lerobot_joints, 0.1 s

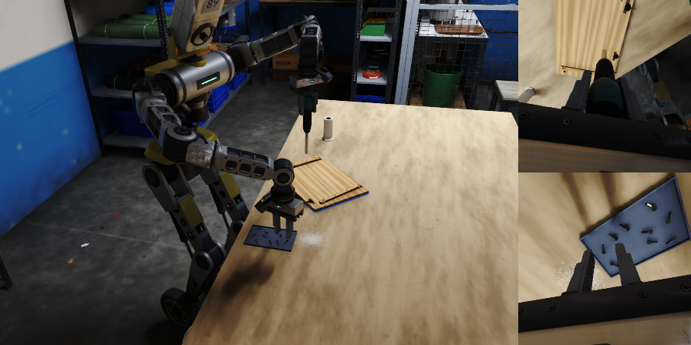R joints 83 30 -103 66 -89 73 -54, 548 -206 49, 0 0 -100, -100 -1 0, 30. L joints 116 31 -100 96 112 -92 -146, 438 114 301, 0 0 -100, -48 -88 0, 36. Torso joints 387. Base. Camera 1139 -1091 888, -52 69 -51, 81 59 -4
{"right_j1.pos": 83.0, "right_j2.pos": 29.9, "right_j3.pos": -102.8, "right_j4.pos": 65.7, "right_j5.pos": -88.9, "right_j6.pos": 72.9, "right_j7.pos": -53.9, "right_grip.pos": 27, "left_j1.pos": 116.3, "left_j2.pos": 31.4, "left_j3.pos": -100.3, "left_j4.pos": 95.8, "left_j5.pos": 112.3, "left_j6.pos": -91.7, "left_j7.pos": -146.3, "left_grip.pos": 33, "t1.pos": 387.1, "forward.pos": 0.0, "left.pos": 0.0, "turn_left.pos": 0.0}

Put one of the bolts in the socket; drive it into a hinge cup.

{"right_j1.pos": 82.0, "right_j2.pos": 29.1, "right_j3.pos": -102.9, "right_j4.pos": 64.3, "right_j5.pos": -89.4, "right_j6.pos": 71.8, "right_j7.pos": -52.2, "right_grip.pos": 27, "left_j1.pos": 116.4, "left_j2.pos": 31.4, "left_j3.pos": -100.3, "left_j4.pos": 95.8, "left_j5.pos": 112.4, "left_j6.pos": -91.8, "left_j7.pos": -146.3, "left_grip.pos": 23, "t1.pos": 387.3, "forward.pos": 0.0, "left.pos": 0.1, "turn_left.pos": 0.0}
